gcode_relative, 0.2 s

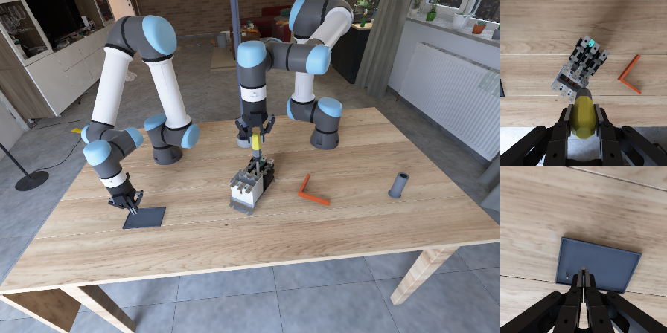R 463 -470 61, 1 3 -100, -18 98 3, 2. L 410 26 301, -1 0 -100, 0 100 0, 30. Camera 1102 -23 760, -76 2 -65, 8 100 -6

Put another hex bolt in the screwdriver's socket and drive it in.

T1 G91 G1 X-5.2 Y26.3 Z11.6 A4.6 B1.5 C-10.5 S0.2
T2 G91 G1 X-0.3 Y-0.2 Z6.4 A0.0 B0.0 C0.0 S0.0
